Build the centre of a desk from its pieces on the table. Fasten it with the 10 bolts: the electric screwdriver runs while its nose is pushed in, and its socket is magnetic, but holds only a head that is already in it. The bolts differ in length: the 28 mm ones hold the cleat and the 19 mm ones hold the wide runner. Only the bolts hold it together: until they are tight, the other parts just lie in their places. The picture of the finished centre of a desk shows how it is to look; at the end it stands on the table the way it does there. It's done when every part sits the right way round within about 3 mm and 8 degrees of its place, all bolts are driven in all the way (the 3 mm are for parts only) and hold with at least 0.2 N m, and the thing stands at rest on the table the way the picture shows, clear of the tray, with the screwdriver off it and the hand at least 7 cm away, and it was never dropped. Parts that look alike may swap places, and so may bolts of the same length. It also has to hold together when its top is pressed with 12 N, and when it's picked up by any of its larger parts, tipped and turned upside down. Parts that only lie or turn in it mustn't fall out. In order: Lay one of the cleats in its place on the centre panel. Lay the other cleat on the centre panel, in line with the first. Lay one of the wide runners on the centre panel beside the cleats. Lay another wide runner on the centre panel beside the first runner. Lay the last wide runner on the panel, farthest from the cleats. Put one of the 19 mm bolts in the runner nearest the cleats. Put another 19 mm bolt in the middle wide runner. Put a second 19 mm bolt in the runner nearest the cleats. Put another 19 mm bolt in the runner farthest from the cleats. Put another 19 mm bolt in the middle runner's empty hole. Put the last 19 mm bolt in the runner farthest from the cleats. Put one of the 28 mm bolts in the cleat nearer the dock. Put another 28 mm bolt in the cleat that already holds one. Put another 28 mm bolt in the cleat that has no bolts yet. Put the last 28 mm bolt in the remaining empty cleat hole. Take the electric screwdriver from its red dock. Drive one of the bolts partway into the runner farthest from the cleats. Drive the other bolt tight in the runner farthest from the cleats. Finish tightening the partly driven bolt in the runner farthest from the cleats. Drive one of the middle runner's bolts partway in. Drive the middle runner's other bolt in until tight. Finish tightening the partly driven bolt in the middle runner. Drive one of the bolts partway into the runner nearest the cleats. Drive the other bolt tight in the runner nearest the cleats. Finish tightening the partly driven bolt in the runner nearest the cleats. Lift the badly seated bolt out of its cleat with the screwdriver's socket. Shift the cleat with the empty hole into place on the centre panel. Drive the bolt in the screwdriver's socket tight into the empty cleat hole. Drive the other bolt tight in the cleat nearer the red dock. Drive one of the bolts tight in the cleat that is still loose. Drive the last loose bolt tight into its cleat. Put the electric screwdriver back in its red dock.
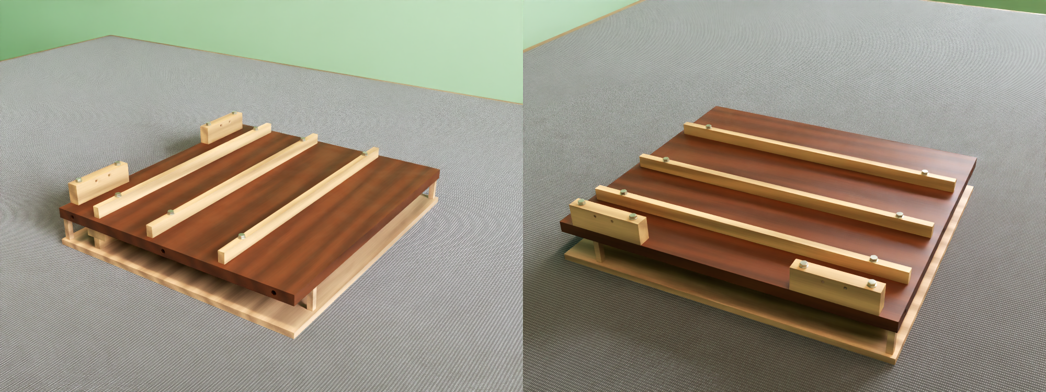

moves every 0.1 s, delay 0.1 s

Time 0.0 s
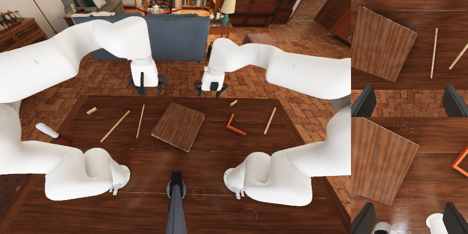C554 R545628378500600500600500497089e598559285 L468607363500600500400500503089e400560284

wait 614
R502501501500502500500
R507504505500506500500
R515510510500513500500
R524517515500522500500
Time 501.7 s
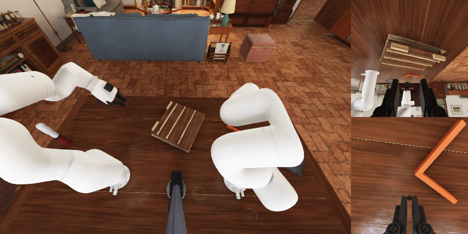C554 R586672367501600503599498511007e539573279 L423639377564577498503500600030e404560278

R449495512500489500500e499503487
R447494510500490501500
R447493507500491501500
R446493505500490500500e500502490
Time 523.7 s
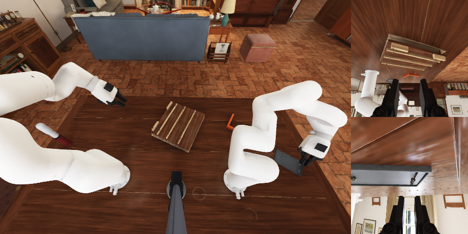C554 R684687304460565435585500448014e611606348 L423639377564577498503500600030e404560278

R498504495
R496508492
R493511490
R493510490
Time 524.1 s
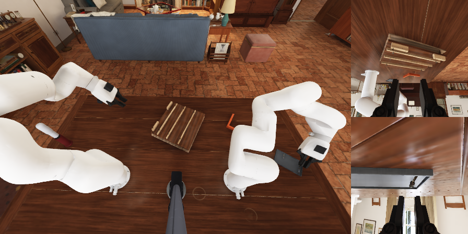C554 R683689301460565435585500448014e611606348 L423639377564577498503500600030e404560278

R495508493
R498505497
hold
hold
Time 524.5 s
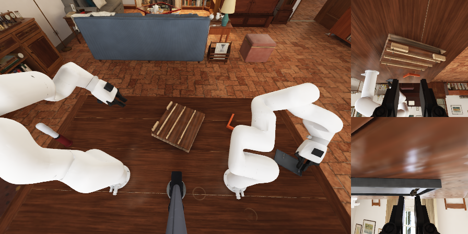C554 R681692299460565435585500448014e610607348 L423639377564577498503500600030e404560278

hold
hold
R500500499
R501501499
R501502498
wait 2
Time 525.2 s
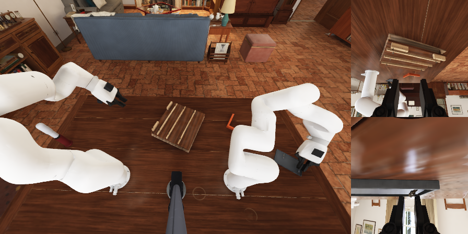C554 R681693298460565435585500448014e610607348 L423639377564577498503500600030e404560278

hold
hold
R500500500500501500496
hold
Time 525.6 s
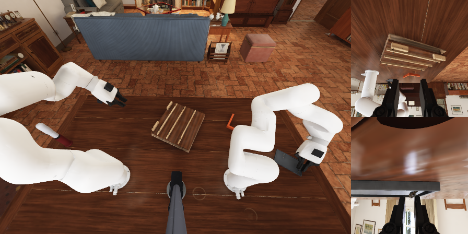C554 R681693298460565435585500448013e610607348 L423639377564577498503500600030e404560278

R500501500
hold
R500502500
hold
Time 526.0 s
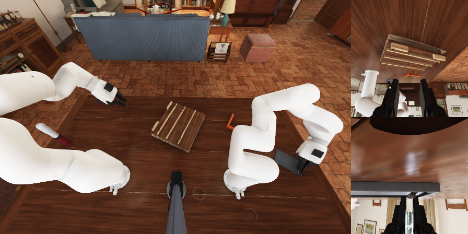C554 R681693298459565436585500447009e610607348 L423639377564577498503500600030e404560278

hold
hold
hold
R500501500
hold
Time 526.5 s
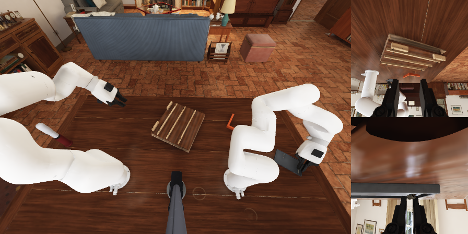C554 R681693298459565435585500447009e611607348 L423639377564577498503500600030e404560278

hold
R501501499500500500503
R501500499500500500503
R500501500500500500503
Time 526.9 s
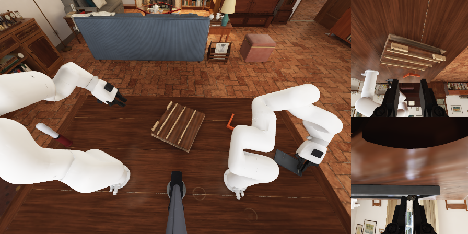C554 R681694298459565436585500447008e611608348 L423639377564577498503500600030e404560278

R500501500499500500503
R500501500500500500496
hold
R500501499500500499496
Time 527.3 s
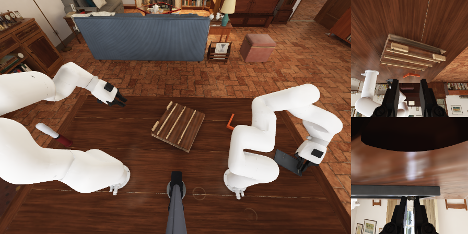C554 R681694298459565435585501447011e611608348 L423639377564577498503500600030e404560278

hold
hold
hold
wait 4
Re504492495
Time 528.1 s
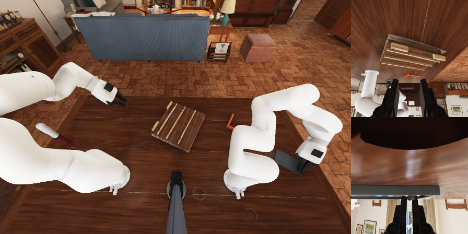C554 R681694298460565435585500447007e610608348 L423639377564577498503500600030e404560278

hold
hold
hold
R500501500
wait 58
R500497500
R500492500
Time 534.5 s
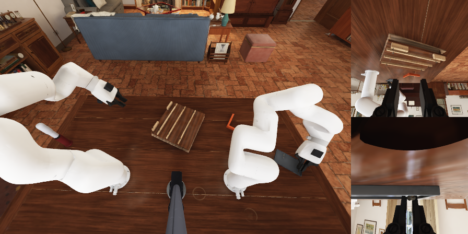C554 R681694298460565435585500447007e611606347 L423639377564577498503500600030e404560278

R498484505501498500500
R494478513503497499500
R491477524505495497500
R486481531506493497500
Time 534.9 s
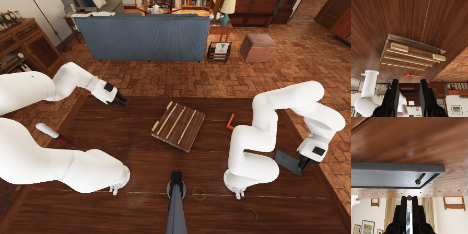C554 R680687301462566436586500449007e607601347 L423639377564577498503500600030e404560278

R480488542508491497500
R477493547509491496500
R473496548509490496500
R472496546509490496500
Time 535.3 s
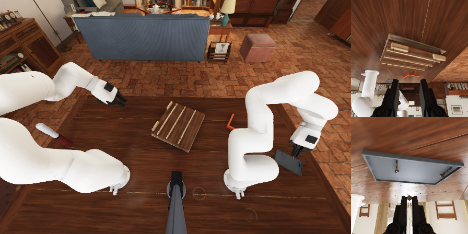C554 R672682318473575440592501460007e592591345 L423639377564577498503500600030e404560278

R472494542510491497500
R471494543510490497500
R469494541509490498500
R467496540509491498500
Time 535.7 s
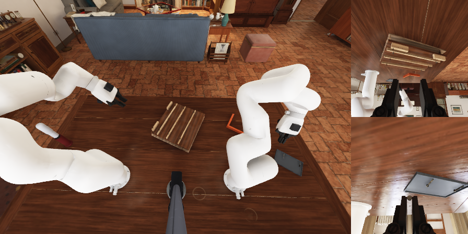C554 R660679337486585448597500474007e577582338 L423639377564577498503500600030e404560278

R466496538510491498500
R463496537509491499500
R462495534509491499500
R458496534509491500500
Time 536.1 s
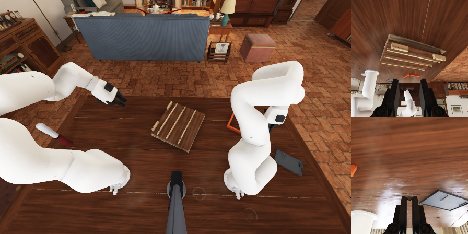C554 R645677354495591459599500488007e566575328 L423639377564577498503500600030e404560278

R457496530509492500500e480491474
R457496529509491500500
R455497528509491500500
R454496526509492501500
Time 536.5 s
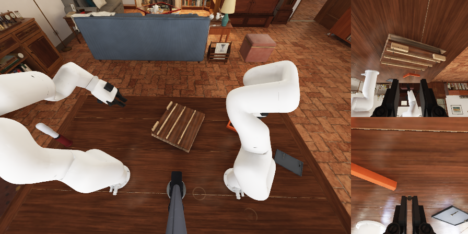C554 R626676368500596472600500502007e557571317 L423639377564577498503500600030e404560278

R453495524509492501500
R455494521509492501500
R453496520509491502500
R453497518508492502500
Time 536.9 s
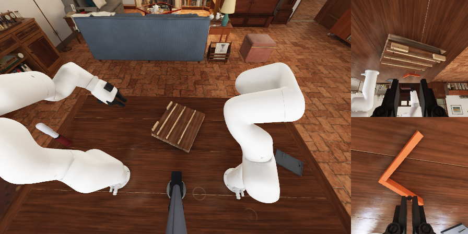C554 R606673378502599486599500514007e551569305 L423639377564577498503500600030e404560278

R451497518508492502500
R451497516508492502500
R449497513508491502500e496498479
R447497511509491503500
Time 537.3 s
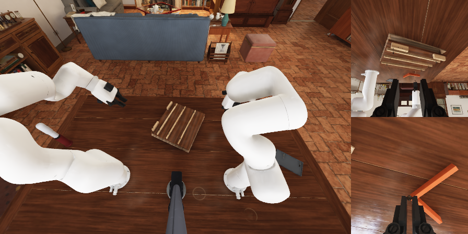C554 R585672386501600498596500526007e548568297 L423639377564577498503500600030e404560278

R448498508508492503500
R446498504508492503500
R446497502508492504500
R447496501508492504500e501499483
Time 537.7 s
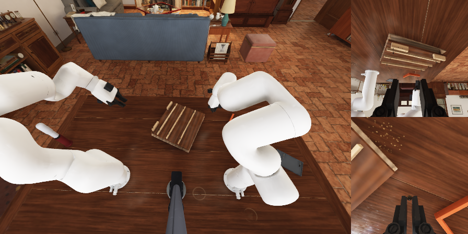C554 R561671389496599510592499539007e546568288 L423639377564577498503500600030e404560278

R447496501508492504500
R446496499508492504500
R449496498507492505500
R447495496507492505500
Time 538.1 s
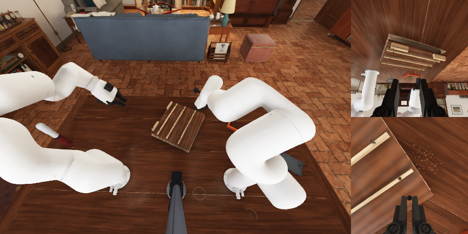C554 R538669390489597521587499549007e545568280 L423639377564577498503500600030e404560278

R448495493507492505500e504499491
R446496490507491505500
R450496490507492505500
R449496489507492505500
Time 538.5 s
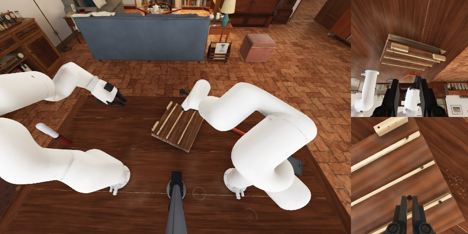C554 R515667387479593529580500560007e546568277 L423639377564577498503500600030e404560278

R449497486507492506500
R450498482506492506500
R452498478506492506500
R453498475506492506500
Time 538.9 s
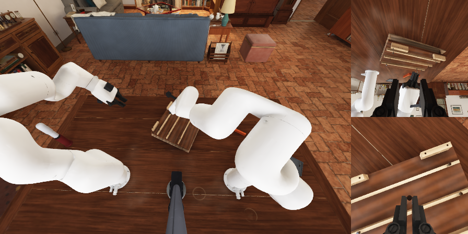C554 R493666381468588534572500569007e547568275 L423639377564577498503500600030e404560278

R459502478506493505500
R465508483505494505500
R476515489503496503500
R486517494502498502500
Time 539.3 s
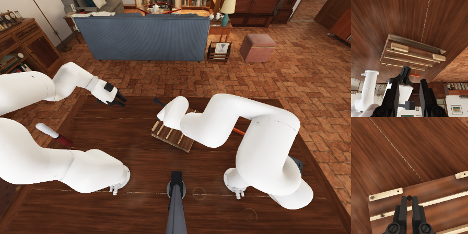C554 R475667371457582537564499576007e545569275 L423639377564577498503500600030e404560278

R494516496
R498511498
R499505500
hold
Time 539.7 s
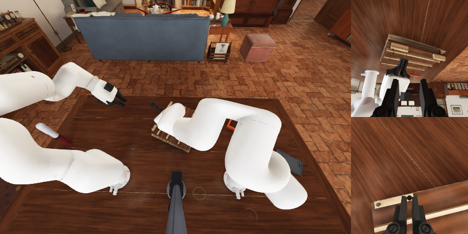C554 R471673369455581538563499578007e540572276 L423639377564577498503500600030e404560278

hold
R501500500
hold
hold
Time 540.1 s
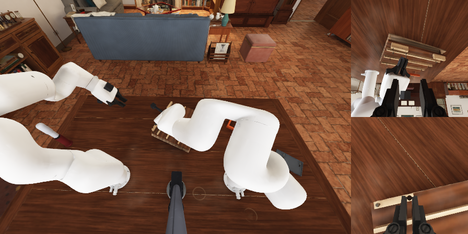C554 R471674369455581538563499578007e540572276 L423639377564577498503500600030e404560278

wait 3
R500501500
R500502500
R499502500
R499502499
R500503499
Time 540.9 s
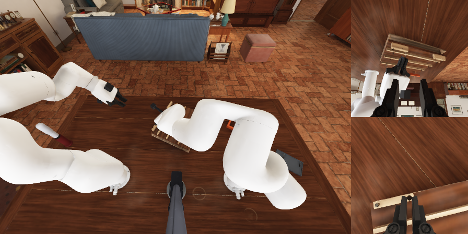C554 R471674369455581538563499578007e539573276 L423639377564577498503500600030e404560278

hold
hold
hold
hold
Re506494512
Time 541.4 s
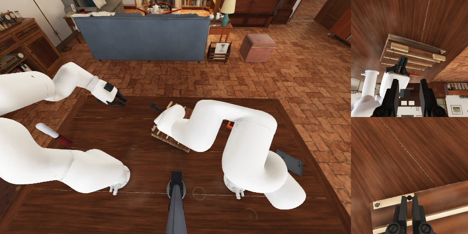C554 R471675369455581538563499578007e539573276 L423639377564577498503500600030e404560278

hold
hold
hold
R500500501
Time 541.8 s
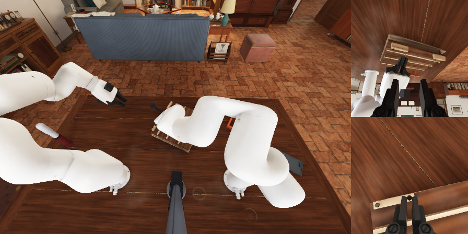C554 R471675369455581538563499578007e541572279 L423639377564577498503500600030e404560278

hold
R500501500
hold
R500502500
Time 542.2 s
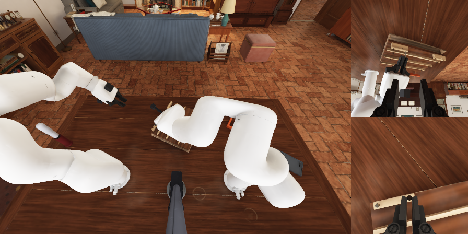C554 R471675369455581538563499578007e540572279 L423639377564577498503500600030e404560278

R500502500
R500502500
R500501500
R500502500
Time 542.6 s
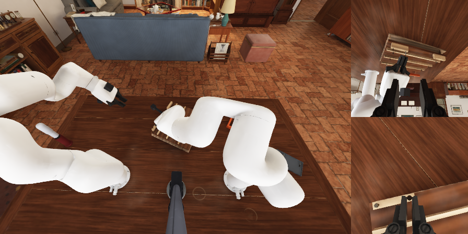C554 R471676369455581538563499578007e540572279 L423639377564577498503500600030e404560278

hold
R500502500
hold
R500502500
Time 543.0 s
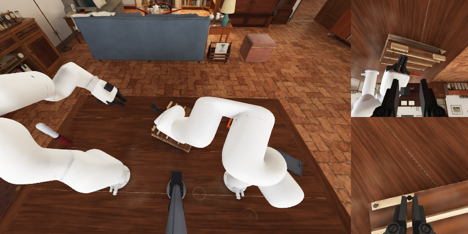C554 R471677369455581538563499578007e539572279 L423639377564577498503500600030e404560278

R500502500
R500502499
R499502499
R500502500
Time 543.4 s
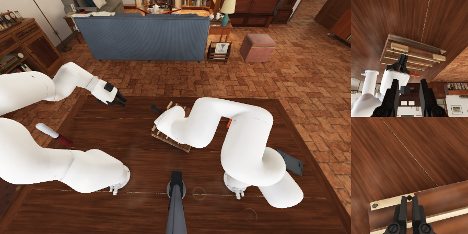C554 R471678369455581538563499578007e539573279 L423639377564577498503500600030e404560278

R500502500
R500502501
hold
R500501500
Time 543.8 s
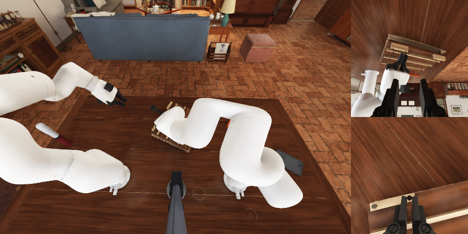C554 R471679369455581538563499578007e538573279 L423639377564577498503500600030e404560278

R500501500
hold
hold
hold
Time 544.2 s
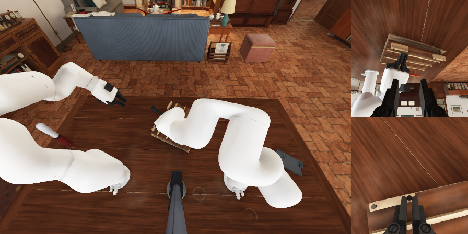C554 R471679369455581538563499578007e538574279 L423639377564577498503500600030e404560278

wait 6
R500501500
hold
R500500500
hold
hold
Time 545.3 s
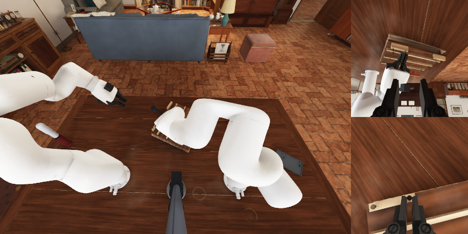C554 R471679369455581538563499578007e538574279 L423639377564577498503500600030e404560278

hold
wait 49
R500500500500500500510
hold
hold
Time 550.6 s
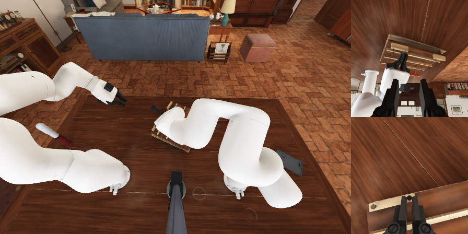C554 R471679369455581538563499578007e538574279 L423639377564577498503500600030e404560278

hold
hold
R500496500
R500489501
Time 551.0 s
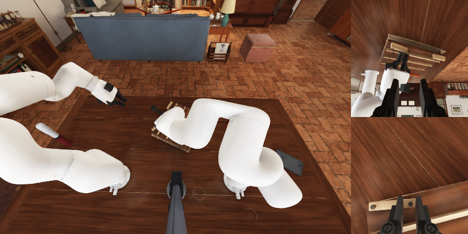C554 R471679369455581538563499578017e538574279 L423639377564577498503500600030e404560278

R501478501
R502467500
R501458499e531482495
R500455499
